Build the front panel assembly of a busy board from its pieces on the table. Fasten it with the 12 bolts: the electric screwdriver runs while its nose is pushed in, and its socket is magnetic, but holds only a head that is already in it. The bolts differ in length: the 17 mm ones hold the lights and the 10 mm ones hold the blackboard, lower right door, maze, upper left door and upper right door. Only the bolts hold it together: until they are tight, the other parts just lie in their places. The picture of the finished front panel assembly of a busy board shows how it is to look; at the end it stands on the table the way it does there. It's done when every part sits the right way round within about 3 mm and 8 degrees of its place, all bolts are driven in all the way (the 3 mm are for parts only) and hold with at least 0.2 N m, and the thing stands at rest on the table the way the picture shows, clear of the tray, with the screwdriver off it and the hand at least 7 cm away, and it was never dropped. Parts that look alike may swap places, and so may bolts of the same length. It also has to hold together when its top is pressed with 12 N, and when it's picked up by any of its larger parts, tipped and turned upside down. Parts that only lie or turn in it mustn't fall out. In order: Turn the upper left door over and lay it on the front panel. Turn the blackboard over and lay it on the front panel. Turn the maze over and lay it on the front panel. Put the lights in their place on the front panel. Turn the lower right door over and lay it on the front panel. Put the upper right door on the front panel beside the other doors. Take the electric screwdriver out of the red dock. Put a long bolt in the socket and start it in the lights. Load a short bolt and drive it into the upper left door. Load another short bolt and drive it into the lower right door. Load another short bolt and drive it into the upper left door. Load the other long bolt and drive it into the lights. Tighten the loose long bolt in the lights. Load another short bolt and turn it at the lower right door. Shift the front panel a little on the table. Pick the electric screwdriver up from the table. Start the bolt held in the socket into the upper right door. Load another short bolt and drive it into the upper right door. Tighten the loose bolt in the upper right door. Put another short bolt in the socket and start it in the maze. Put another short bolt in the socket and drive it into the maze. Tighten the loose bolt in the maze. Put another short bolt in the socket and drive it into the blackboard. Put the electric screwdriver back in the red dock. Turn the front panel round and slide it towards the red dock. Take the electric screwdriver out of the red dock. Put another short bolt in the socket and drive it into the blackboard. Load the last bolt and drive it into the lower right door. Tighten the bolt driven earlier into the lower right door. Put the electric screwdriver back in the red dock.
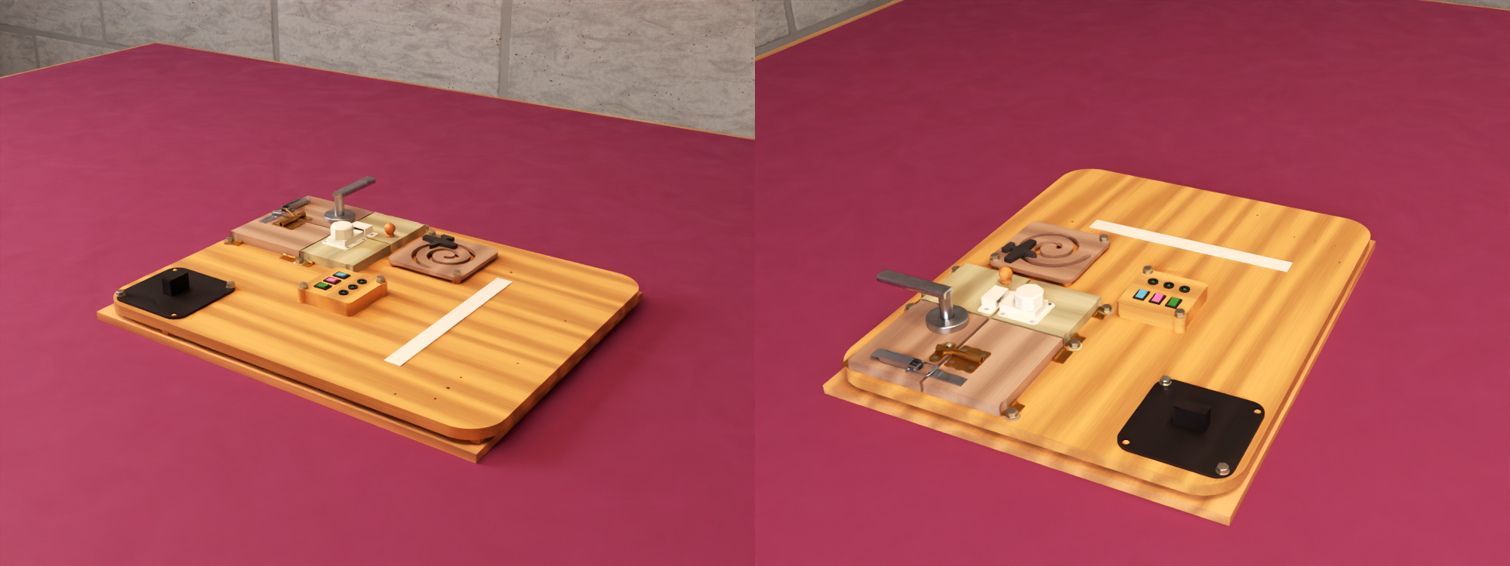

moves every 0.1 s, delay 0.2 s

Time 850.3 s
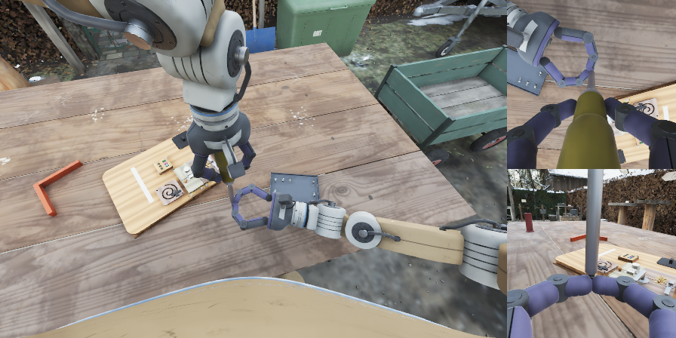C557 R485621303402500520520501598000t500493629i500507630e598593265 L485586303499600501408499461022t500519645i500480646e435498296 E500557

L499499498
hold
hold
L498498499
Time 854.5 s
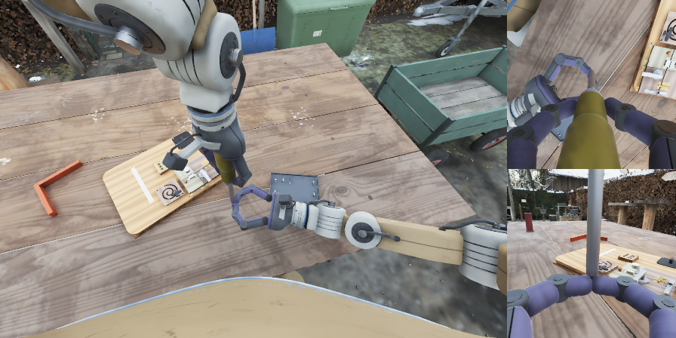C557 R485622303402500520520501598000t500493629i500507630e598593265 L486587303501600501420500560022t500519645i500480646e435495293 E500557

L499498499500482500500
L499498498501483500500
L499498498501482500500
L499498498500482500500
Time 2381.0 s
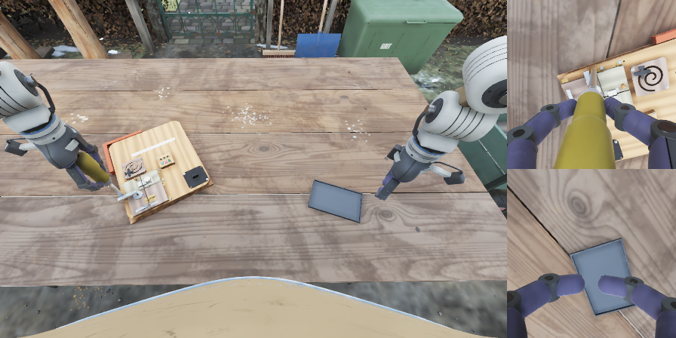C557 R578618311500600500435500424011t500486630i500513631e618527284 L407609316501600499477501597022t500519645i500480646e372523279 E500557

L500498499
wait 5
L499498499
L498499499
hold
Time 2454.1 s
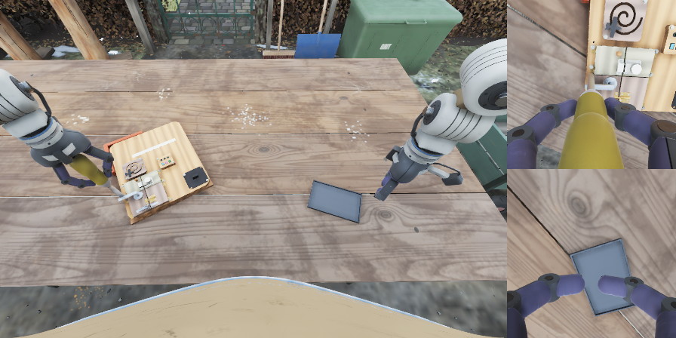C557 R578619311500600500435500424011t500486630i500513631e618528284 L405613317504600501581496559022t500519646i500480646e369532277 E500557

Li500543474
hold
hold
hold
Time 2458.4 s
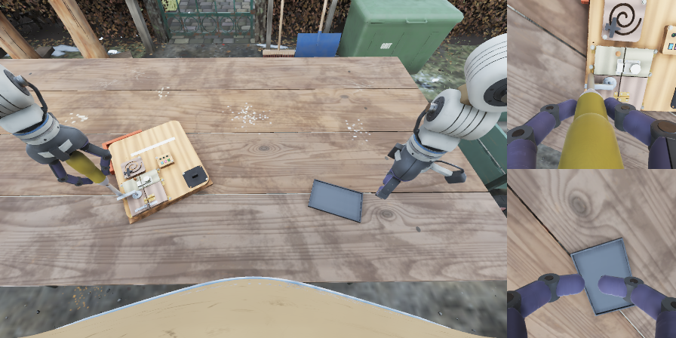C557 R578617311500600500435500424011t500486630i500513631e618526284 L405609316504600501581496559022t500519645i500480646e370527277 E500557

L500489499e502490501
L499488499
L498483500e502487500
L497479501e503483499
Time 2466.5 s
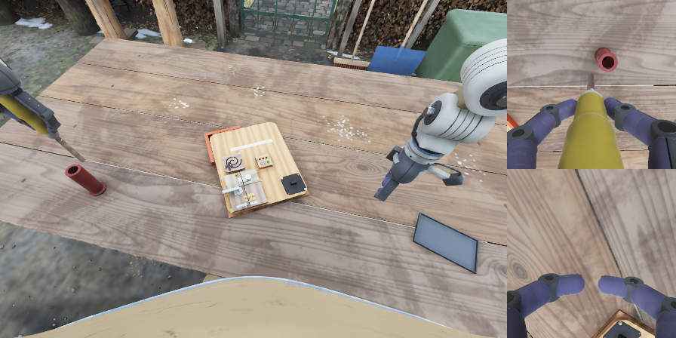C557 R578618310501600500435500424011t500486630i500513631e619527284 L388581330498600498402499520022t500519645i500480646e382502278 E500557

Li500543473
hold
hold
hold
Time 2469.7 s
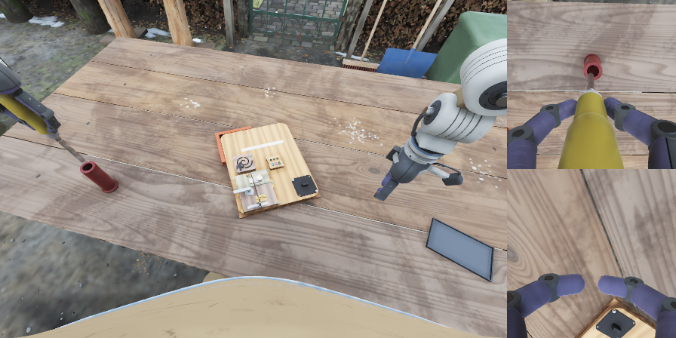C557 R578619311500600500435500424011t500486630i500513631e618527284 L388581330498600498402498520022t500519645i500480646e381502278 E500557

L498509498
L497515498
L498523498500499500500
L499529498
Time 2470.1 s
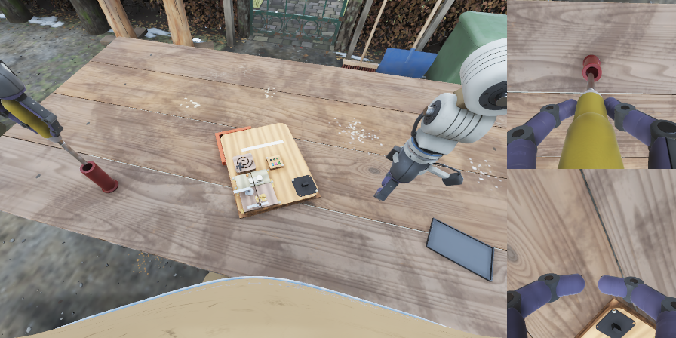C557 R578619311500600500435500424011t500486630i500513631e618527284 L387584330498600498402498520022t500519645i500480646e380504278 E500557

L499533498
L500533498
L500529498
L500523499
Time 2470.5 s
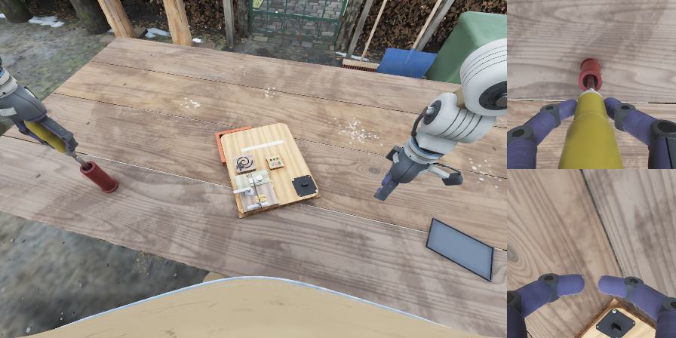C557 R578619311500600500435500424011t500486630i500513631e618527284 L386599329498600498402498519022t500519645i500480646e378511280 E500557

L501516499
L501510499
L501505498
L501502498
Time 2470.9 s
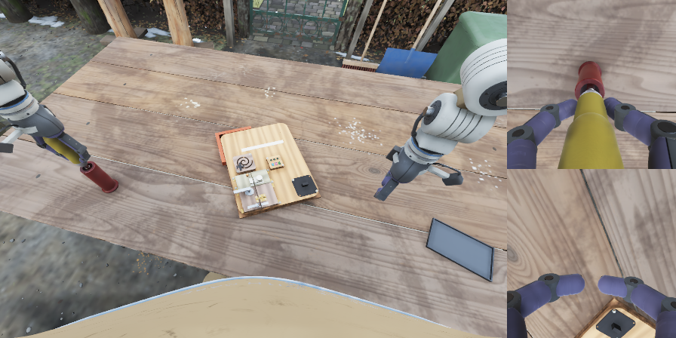C557 R578619311500600500435500424011t500486630i500513631e618527284 L386609329498600498402498519022t500519645i500480646e377517282 E500557

hold
hold
hold
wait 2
L501498499
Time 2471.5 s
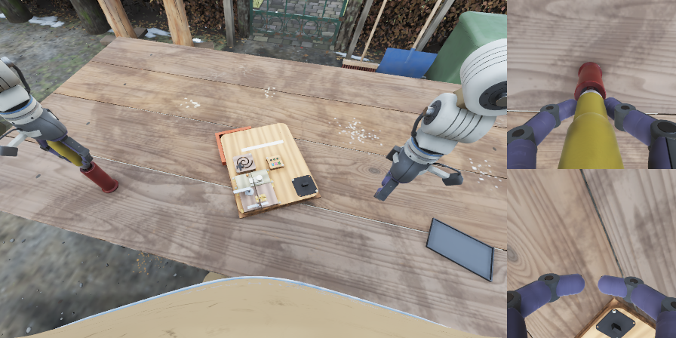C557 R578619311500600500435500424011t500486630i500513631e618527284 L386611329498600498402498519022t500519645i500480646e376518282 E500557

L501500499
L500501499
L500502499e500508502
L501502498
L501502498
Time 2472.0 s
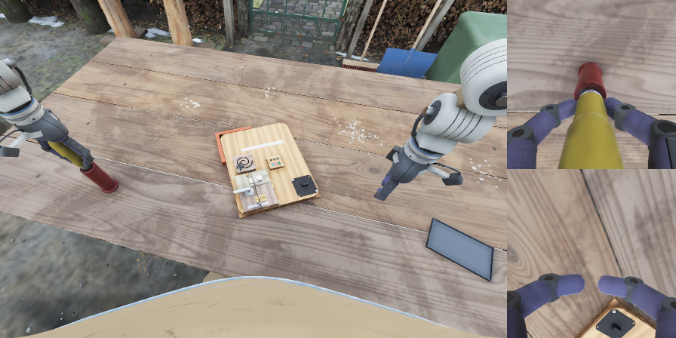C557 R578619311500600500435500424011t500486630i500513631e618527284 L386612329498600498402498519022t500519645i500480646e376518282 E500557

L500502499e501506503
L500503499
L500503499
L500497499
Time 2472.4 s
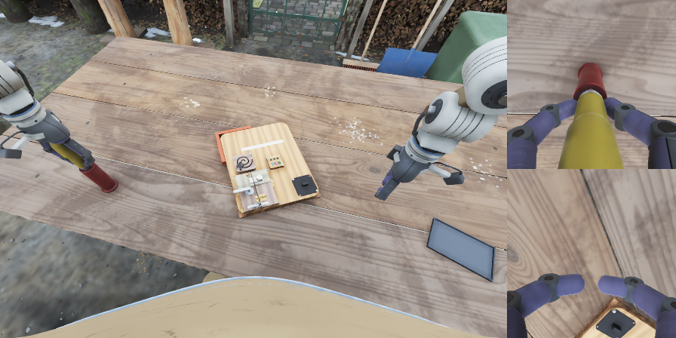C557 R578618311500600500435500424011t500486630i500513631e618527284 L386613329498600498402499519022t500518645i500480646e376521282 E500557

hold
hold
hold
hold
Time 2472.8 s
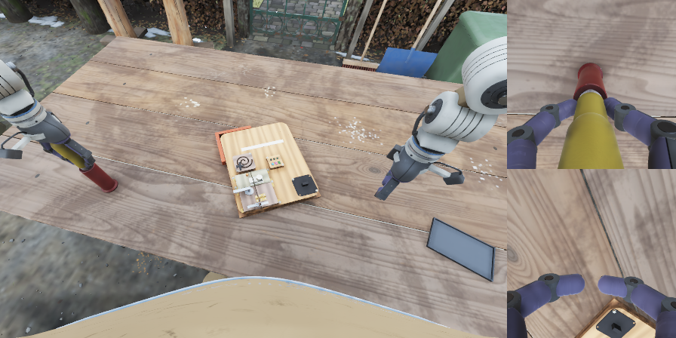C557 R578618311500600500435500424011t500486630i500513631e618527284 L386613329498600498402498519022t500518645i500480646e376521282 E500557

hold
hold
L500499499t500473487i500540477
Lt500487495i500520492
Lt500501500i500500501
Lt500502500i500498500
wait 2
Lt500502500i500499500
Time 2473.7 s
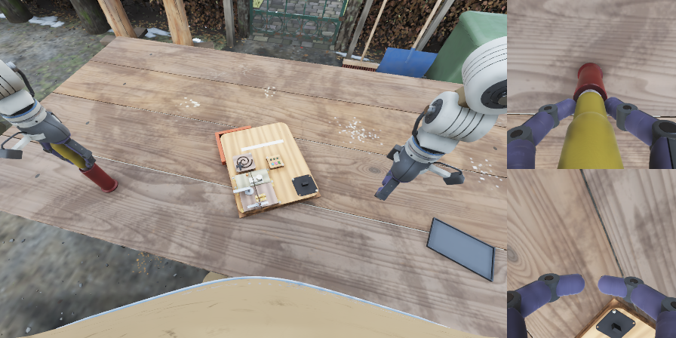C557 R578618311500600500435500424011t500486630i500513631e618527284 L386613329498600498402498519026t500521646i500478647e375521282 E500557

Lt500506500i500494500
Lt500507500i500494500
Li500496500
Lt500503500
Lt500506500i500495500
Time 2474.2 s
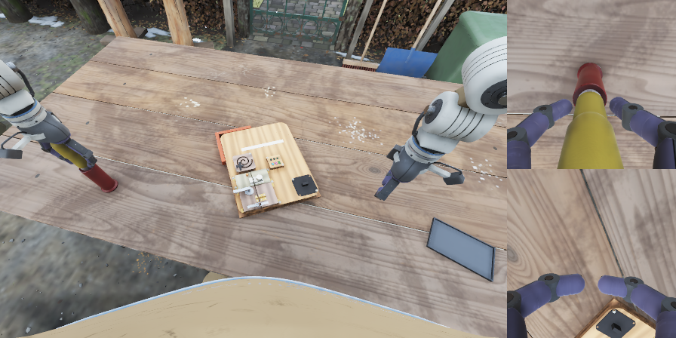C557 R578618311500600500435500424011t500486630i500513631e618527284 L386613329498600498402498519039t500527646i500472647e376521282 E500557

hold
Li500496500
Lt500502500i500497500
hold
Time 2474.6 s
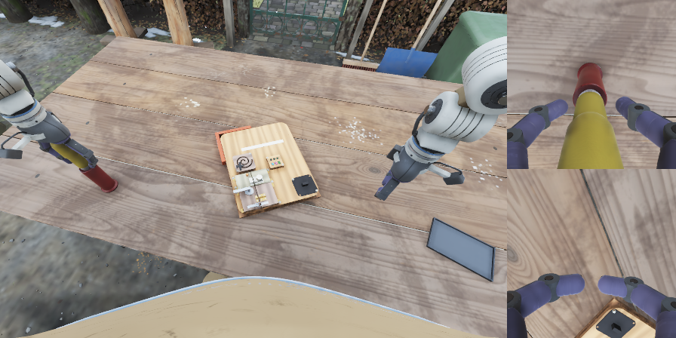C557 R578618311500600500435500424011t500486630i500513631e618527284 L386613329498600498402498519048t500533646i500468647e376521282 E500557

Li500499500
L501494498
L501486498
L501475499
L501466500
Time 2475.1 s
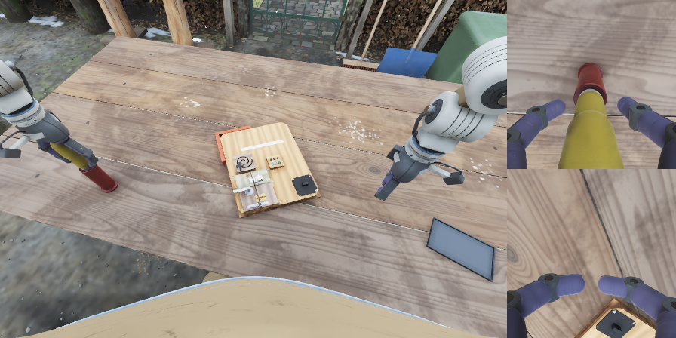C557 R578618311500600500435500424011t500486630i500513631e618527284 L386612329498600498402498519051t500534646i500466647e375521282 E500557

L501460500
L501458499e509477499
L501459499e512472499
L501458499e515470498
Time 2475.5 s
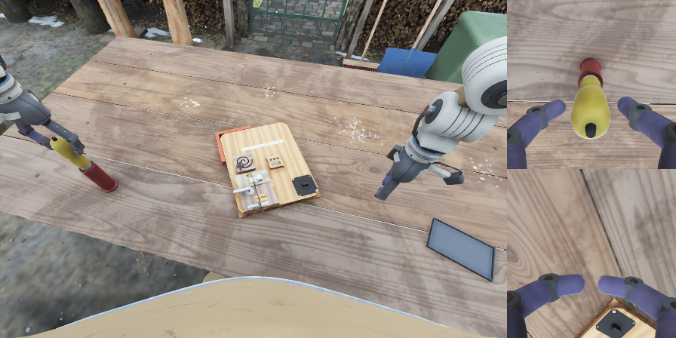C557 R578618311500600500435500424011t500486630i500513631e618527284 L386599330498600499402498519051t500534646i500466647e376515280 E500557

L501465499
L501475498
L501486499
hold
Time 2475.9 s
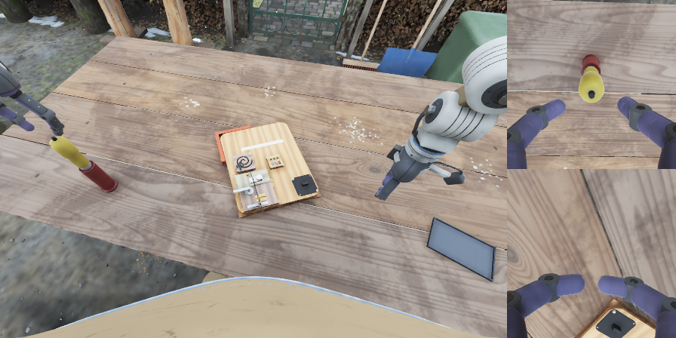C557 R578618311500600500435500424011t500486630i500513631e618527284 L387582330498600498402498519051t500534646i500466647e380503278 E500557

hold
L500499498
hold
hold
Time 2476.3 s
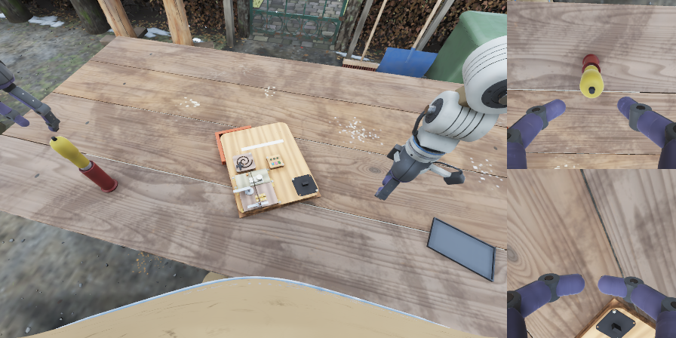C557 R578618311500600500435500424011t500486630i500513631e618527284 L387579330498600498402498519051t500534646i500466647e381502278 E500557

hold
hold
hold
hold
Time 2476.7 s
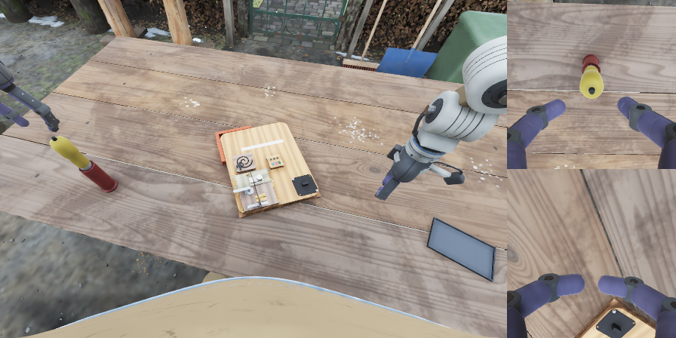C557 R578618311500600500435500424011t500486630i500513631e618527284 L387579330498600498402498519051t500534646i500466647e381502278 E500557

hold
hold
hold
hold
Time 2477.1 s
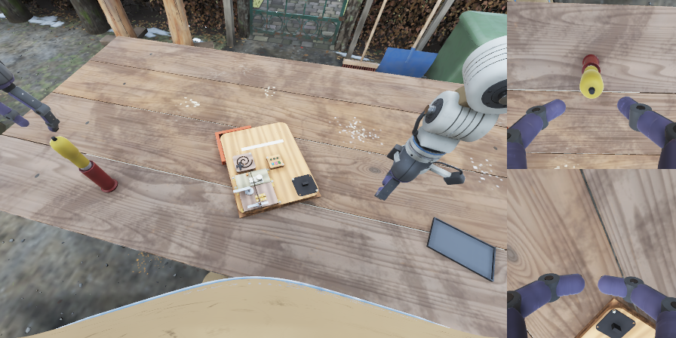C557 R578618311500600500435500424011t500486630i500513631e618527284 L387579330498600498402498519051t500534646i500466647e381502278 E500557

done
